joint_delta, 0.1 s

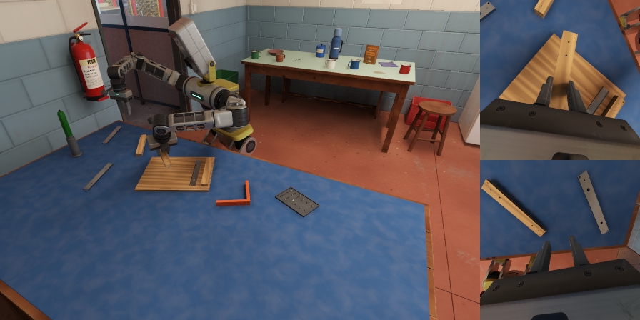R joints 128 49 -113 103 -65 92 23, 421 -229 152, -1 0 -100, 45 -89 0, 36. L joints 114 54 -111 90 -48 81 -75, 446 213 110, -15 -47 -87, -96 28 1, 27. Torso joints 231. Base. Camera 873 1196 734, -56 -62 -55, -74 67 -1

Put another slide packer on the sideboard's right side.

R502499501498502503499500 L464435498417514553345473 T498 B500500500
